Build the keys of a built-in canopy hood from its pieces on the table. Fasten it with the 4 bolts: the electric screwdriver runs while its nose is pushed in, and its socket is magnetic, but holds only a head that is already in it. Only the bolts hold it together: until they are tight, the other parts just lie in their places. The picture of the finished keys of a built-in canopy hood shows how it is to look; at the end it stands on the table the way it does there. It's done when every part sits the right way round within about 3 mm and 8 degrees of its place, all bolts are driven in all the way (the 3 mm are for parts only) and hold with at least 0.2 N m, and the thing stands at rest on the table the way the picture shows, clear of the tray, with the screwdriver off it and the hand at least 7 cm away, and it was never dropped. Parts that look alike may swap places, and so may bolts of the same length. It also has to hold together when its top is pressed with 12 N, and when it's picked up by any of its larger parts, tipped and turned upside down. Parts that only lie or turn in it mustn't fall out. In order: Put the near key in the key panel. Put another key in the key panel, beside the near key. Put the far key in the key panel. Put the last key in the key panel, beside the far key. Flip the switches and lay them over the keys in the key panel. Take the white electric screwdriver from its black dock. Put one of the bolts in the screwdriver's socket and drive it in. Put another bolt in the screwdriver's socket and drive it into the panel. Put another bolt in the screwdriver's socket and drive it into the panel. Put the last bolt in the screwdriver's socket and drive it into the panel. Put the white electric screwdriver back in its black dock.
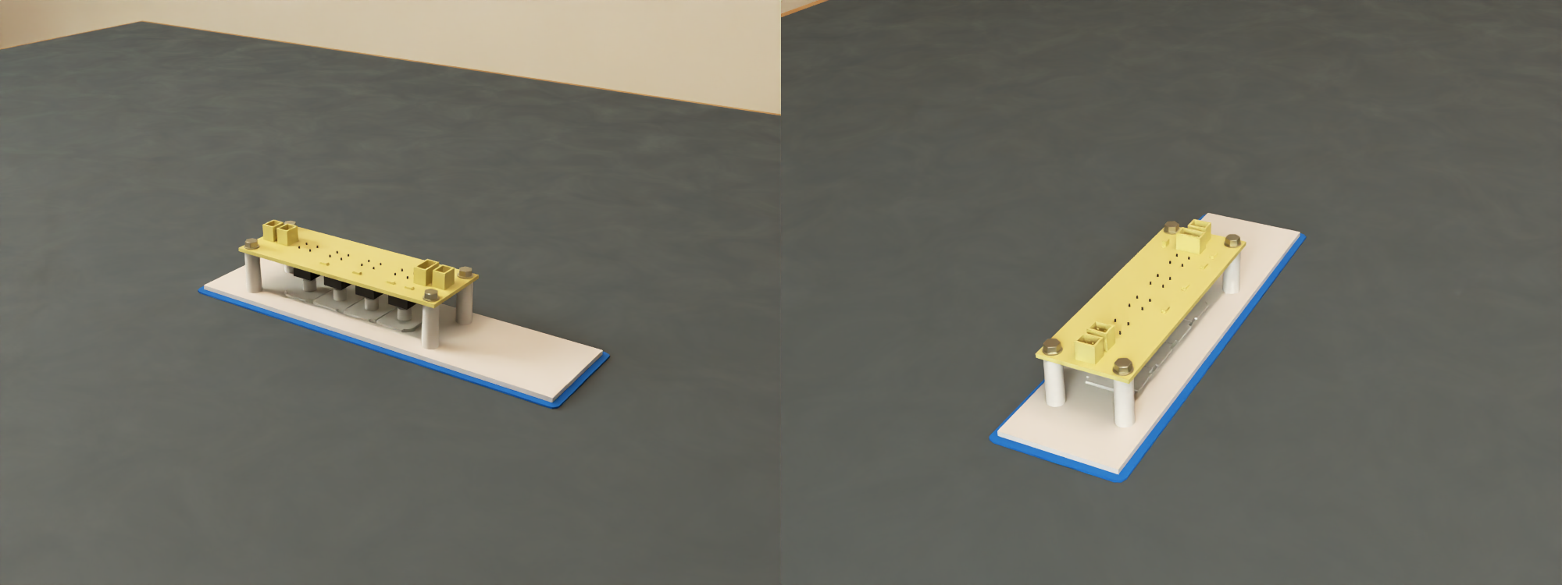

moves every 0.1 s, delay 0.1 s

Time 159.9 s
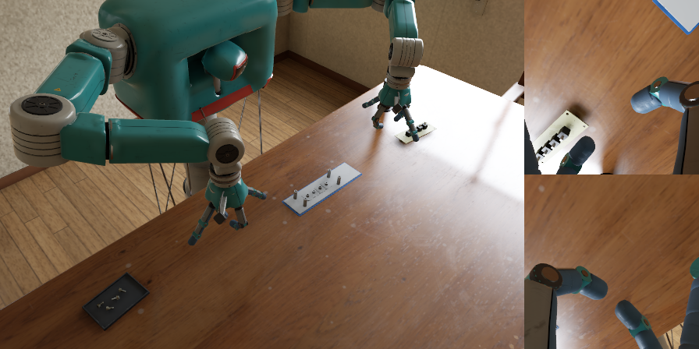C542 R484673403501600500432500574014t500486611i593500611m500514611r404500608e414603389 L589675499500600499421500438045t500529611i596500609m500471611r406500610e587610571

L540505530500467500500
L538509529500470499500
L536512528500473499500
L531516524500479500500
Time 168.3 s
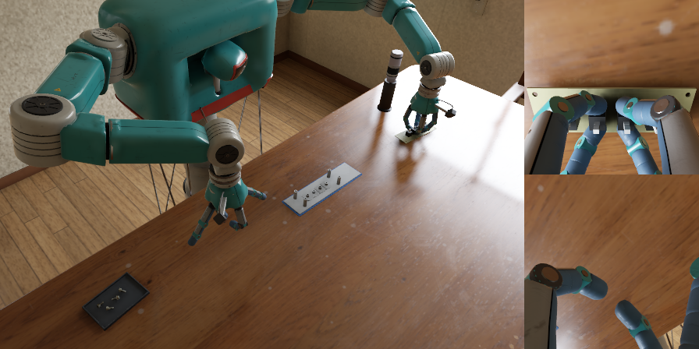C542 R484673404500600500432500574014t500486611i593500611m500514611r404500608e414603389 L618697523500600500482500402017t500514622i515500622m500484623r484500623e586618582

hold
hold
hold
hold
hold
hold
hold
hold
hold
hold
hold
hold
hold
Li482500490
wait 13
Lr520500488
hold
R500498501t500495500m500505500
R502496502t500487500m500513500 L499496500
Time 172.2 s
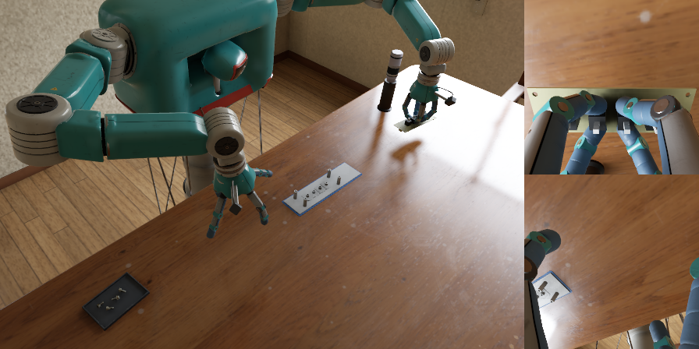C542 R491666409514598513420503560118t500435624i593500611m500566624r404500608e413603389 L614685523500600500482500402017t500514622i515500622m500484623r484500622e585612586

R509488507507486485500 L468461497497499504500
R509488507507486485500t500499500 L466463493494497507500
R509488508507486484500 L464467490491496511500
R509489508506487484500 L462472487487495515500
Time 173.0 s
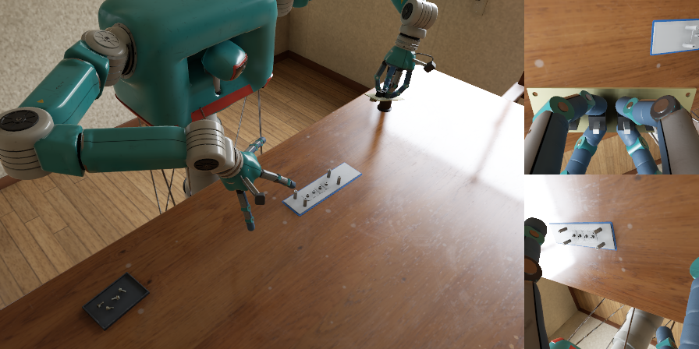C542 R500657416543579543410534527126t500427623i593500611m500573623r404500608e405610389 L584659513473592472497470405017t500514622i515500622m500484623r484500622e581603597

R510491508504489481500 L461489471484495521500e502511499
R511491508503490481500 L462492470485495521500m499520488
R510494510503491481500 L462497469486496522500m499520488
R511490509502492480500 L464494465485496522500m499520488
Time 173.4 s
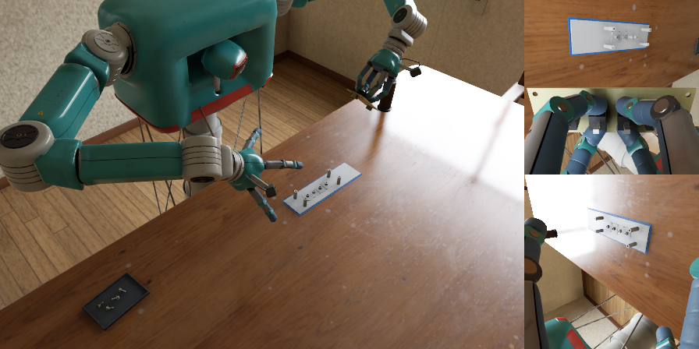C542 R505653420554563556419556515126t500427623i593500611m500573623r404500608e403618389 L566655500451571450516451414016t500514622i515500622m500484623r484500622e581607597

R510493510501492480500 L464496465485496523500m499520489
R511493510501493479500 L467497464486497523500m499520489
R512494511501493479500 L469499462486497522500m499520489
R512495512501494480500 L470499460486498522500m499520489
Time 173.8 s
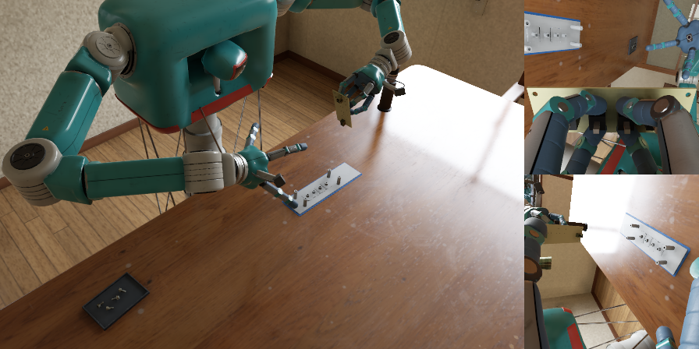C542 R510650424563543564438578509126t500427623i593500611m500573623r404500608e404629391 L551653483435539435538443427016t500514622i515500622m500485622r484500622e584622590

R512495513501495481500 L471499459487498523500m499520489
R514495514501497483500 L475498457488499522500m499520489
R515496514500498486500 L478497457489499519500m499520489
R513497513500498491500 L482497460491500515500m499520489
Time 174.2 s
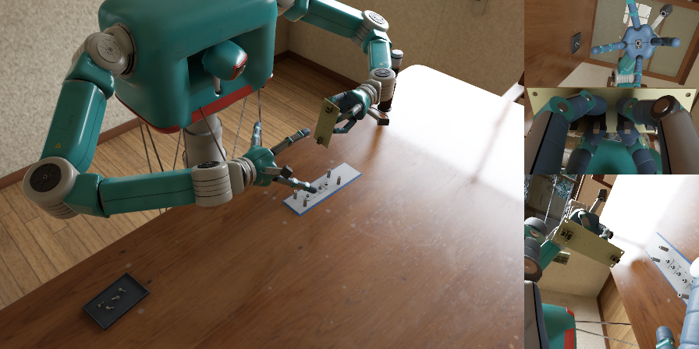C542 R516648430568524569461592507126t500427623i593500611m500573623r404500608e407642394 L540652465430503429559446440016t500514622i515500622m500485622r484500622e580646575

R511498512500499495500 L485497465493500511500m499520489r519501489e483525464
R508498509 L488495473496500506500i482501490m499520489r519501489
R505498506 L491495482i482501490m499520489r519501489
R503498504 L494496491i482501490m499520489r519501489
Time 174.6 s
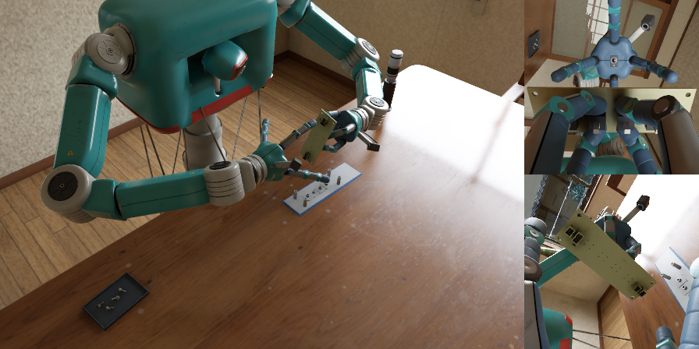C542 R521647435569517571470595506126t500427623i593500611m500573623r404500608e413646396 L533651448431483430567451445016t500514622i515500622m500485622r484500622e572658558

L497498497500499500500i482501490m499520489r519501489
R500498502 Li482501490m499520489r519501489
Li482501490m499520489r519501489
Li482501490m499520489r519501489
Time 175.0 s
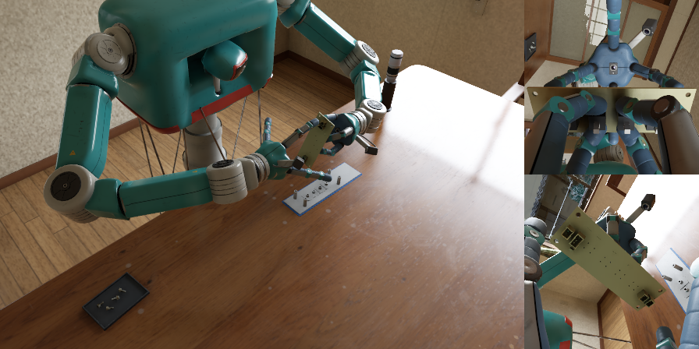C542 R522647436569517571470595506126t500427623i593500611m500573623r404500608e413646396 L532651447431483429568451446016t500514622i515500622m500485622r484500622e572659557

Li482501490m499520489r519501489
Li482501490m499520489r519501489
Li482501490m499520489r519501489
Li482501490m499520489r519501489
Li482501490m499520489r519501489
Li482501490m499520489r519501489
Li482501490m499520489r519501489
Li482501490m499520489r519501489
Li482501490m499520489r519501489
Li482501490m499520489r519501489
Li482501490m499520489r519501489
Li482501490m499520489r519501489
Li482501490m499520489r519501489
Li482501490m499520489r519501489
Li482501490m499520489r519501489
Li482501490m499520489r519501489
Li482501490m499520489r519501489
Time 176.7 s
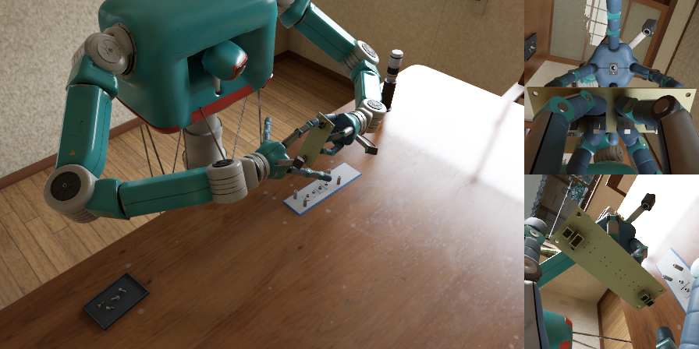C542 R522647436569518571469595506126t500427623i594500611m500573623r404500608e413646396 L532651447431483429568451446016t500514622i515500622m500485622r484500622e572659557

Li482501490m499520489r519501489
Li482501490m499520489r519501489
Ri503500497 Li482501490m499520489r519501489
Li482501490m499520489r519501489
Li482501490m499520489r519501489
Li482501490m499520489r519501489
Li482501490m499520489r519501489
Li482501490r519501489
Li482501490r519501489
Li482501490r519501489
Li482501490r519501489
Li482501490r519501489
Li482501490r519501489
Li482501490r519501489
Li482501490r519501489
Li482502490r519501489
Li482502490r519502489
Li482502490r519502489
Li482502490r519502489
Li482502490m499520489r519502490
Li482502490m499520489r519502490
Li482502490r519502489
Li482502490r519502489
Li482502490r519502489
Li482502490m499520489r519502489
Li482502490m499520489r519502489
Li482502490r519502489
Li482502490r519502489
Li482502490r519502489
R502500503 Li482502490r519502489
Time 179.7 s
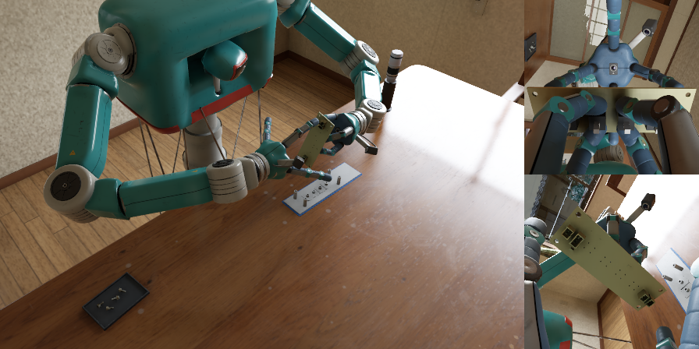C542 R522647436569518571469595506126t500427623i594500611m500573623r404500608e413646396 L532651447431483429568451446016t500514622i515500622m500485622r484500622e572659557

R505501506500500499500 Li482502490r519502489
R506501508500499499500 Li482502490r519502489
R506501508e507500500 Li482502490r519502489
R506501507 Li482502490r519502489
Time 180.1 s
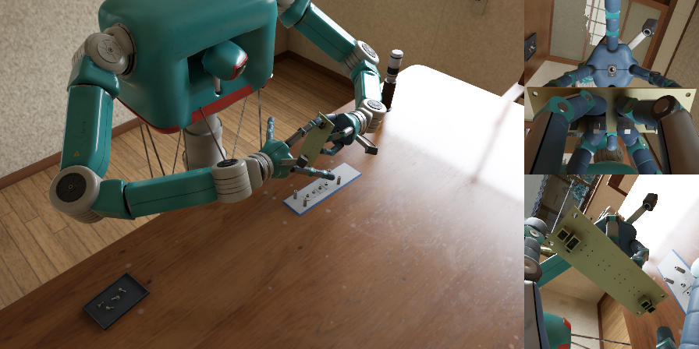C542 R524648438568517571470595506126t500427623i594500611m500573623r404500608e415647397 L532651447431483429568451446016t500514622i515500622m500485622r484500622e572659557

R506501507 Li482502490r519502489
R505500507 Li482502490r519502489
R505500506 Li482502490r519502489
R504499505 Li482502490r519502489
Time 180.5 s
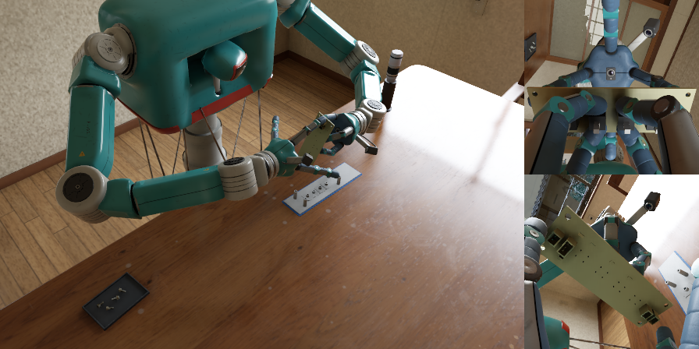C542 R526649441568517571470595506126t500427623i594500611m500573623r404500608e418648397 L532651447431483429568451446016t500514622i515500622m500485622r484500622e572659557

R504499504 Li482502490r519502489
R502499503 L499498500i482502490r519502489
Ri503500497 Li482502490r519502489
Li482502490r519502489
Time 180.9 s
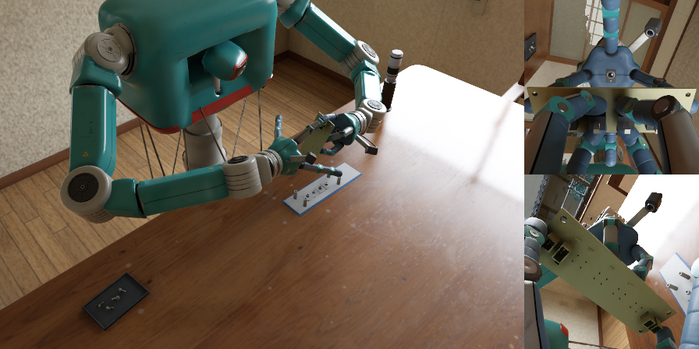C542 R528650442568517571470595506126t500427623i594500611m500573623r404500608e420648397 L532651447431483429568451446016t500514622i515500622m500485622r484500622e572659557

Rt500503500i502500498m500497500 Li482502490r519502489
Rt500505500m500495500 Li482502490m499520488r519502489
Rt500505500 Li482502490m499520488r519502489
Rt500503501m500497501 Li482502490r519502489
Rt500517504i501500499m500476505r503500503 Li482502490m499520489r519502489
Rt500531504i499500501m500455503r505500504 Li482502490m499520489r519502489
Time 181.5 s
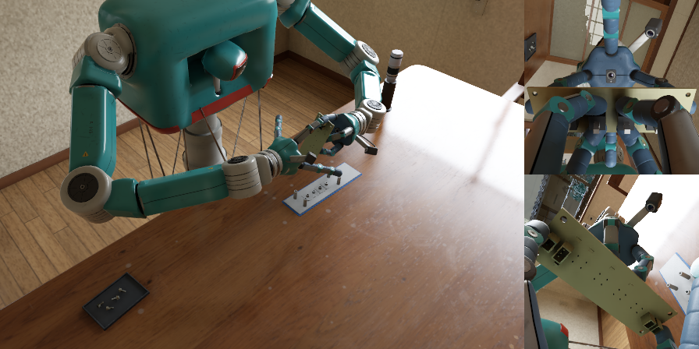C542 R528650442568517571470595506126t500430623i593500611m500570623r404500608e420648397 L532651446431483429568451446016t500514622i515500622m500485622r484500622e572659557

Rt500538503i496500503m500445499r505500504 Li482502490m499520489r519502490
Ri495500504r505500504 Li482502490m499520489r519502490
Rt500538501i495500504m500445497r505500504 Li482502490m499520489r519502489
Rt500539501i495500504r505500504 Li482502490m499520489r519502489
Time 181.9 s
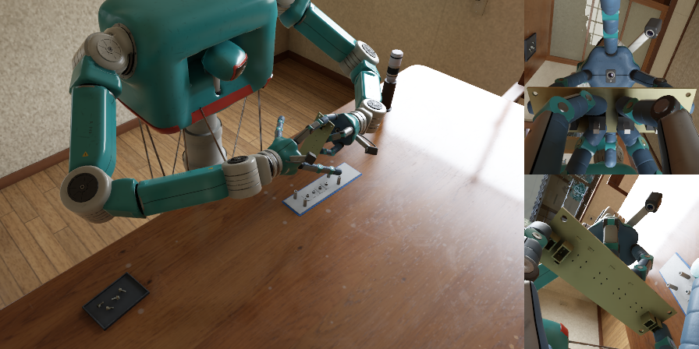C542 R528650442568517571470595506123t500431624i589500615m500567624r409500613e420648397 L532651447431483429568451446016t500514622i515500622m500485622r484500622e572659557

Rr506500504 Li482502490m499520488r519502489
Rt500536501m500447497r506500504 Li482502490m499520488r519502489
Rt500535501m500449498 Lt500493497i491501496m500511495r510501496
Rt500534502m500451499r505500503 Lt500499500i499500500m500501500r501500500
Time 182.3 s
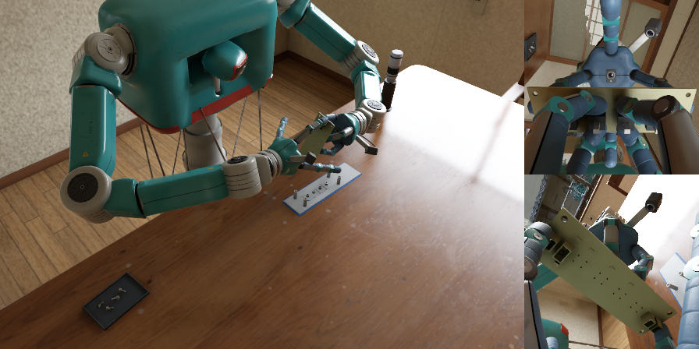C542 R528650442568517571470595506123t500432624i585500617m500568624r416500618e420648397 L532651447431483429568451446016t500514622i515500622m500485622r484500622e572659557

Rt500532503m500454500r503500502 Lt500501500i501500500m500499500r499500500
Rt500530503m500456501 Lt500503500i503500500m500498500r498500500
Rt500529503m500458501 Lt500504499i503500499m500497499r497500499
Rt500530503m500457501 Lt500509500i508500500m500492500r492500500
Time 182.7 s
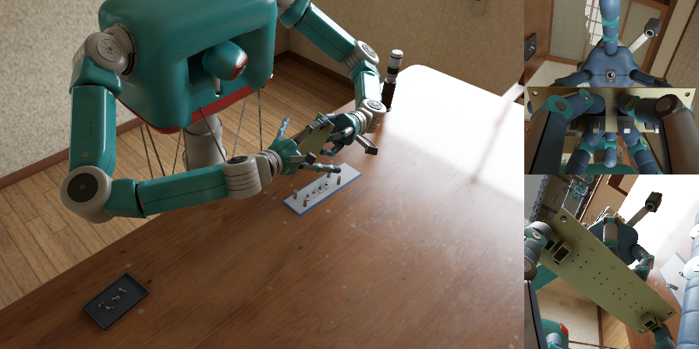C542 R528650442568517571470595506123t500431623i585500618m500568624r419500620e420648397 L532651447431483429568451446022t500517623i517500623m500482623r482500623e572659557

Rt500532503m500454500r499500499 Lt500519500i519500500m500481500r481500500
Rt500533502m500452499 Lt500515500i517500500m500484500r484500500
Rt500534502r499500499 Lt500510500i511500500m500487500r490500500
Rr502500501 Lt500502500m500494500r497500500
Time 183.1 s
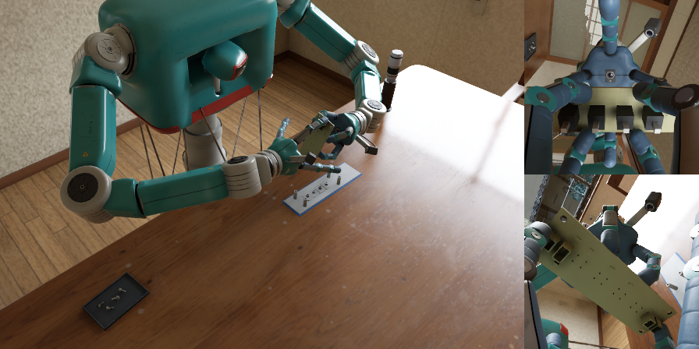C542 R528650442568517571470595506123t500431623i585500618m500568624r419500619e420648397 L532651447431483429568451446053t500534623i533500623m500467623r467500623e572659557

Lm500499500
Rt500533502r503500502 Lm500501500
Rm500453500r502500501
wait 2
Rm500454500
Rt500532503r501500500
hold
Rm500455500r501500500
Rt500531503r502500501
hold
Rm500456501
hold
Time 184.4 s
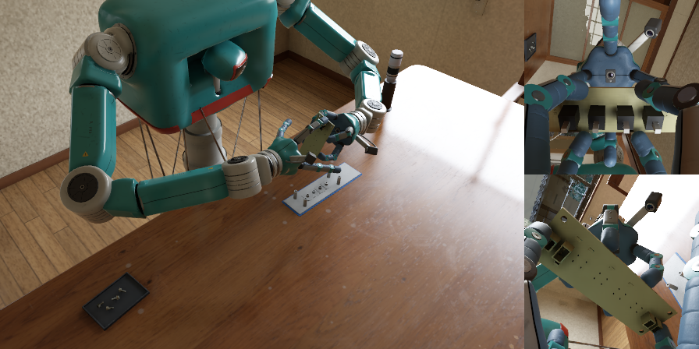C542 R528650442568517571470595506123t500431623i585500618m500568624r425500622e420648397 L532651447431483429568451446056t500535623i534500623m500465623r466500623e572659557

Rt500530503m500457501
hold
hold
hold
hold
hold
hold
hold
hold
Rm500458501
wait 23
L500498501
L501498503
L503499505
L505500507
L508500509
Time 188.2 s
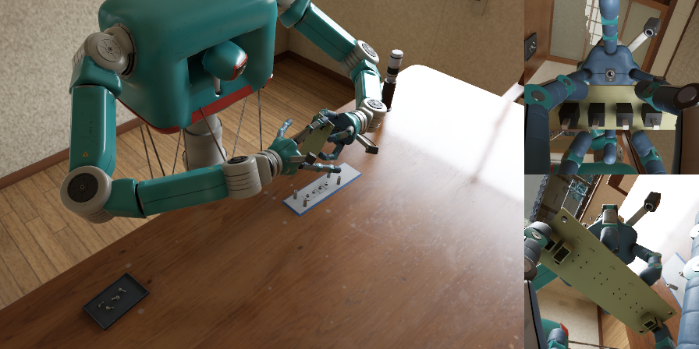C542 R528650442568517571470595506123t500431623i585500618m500568624r425500622e420648397 L533651447431483429568451446056t500535623i534500623m500465623r466500623e572659558

L510500511
R499498500 L510500512t500508500i508500500m500492500r492500500
R497498499 L509498515501501500500t500517500i517500500m500484500r483500500
R495499497498500501500 L508493519504501499500t500507500i507500500m500493500r493500500
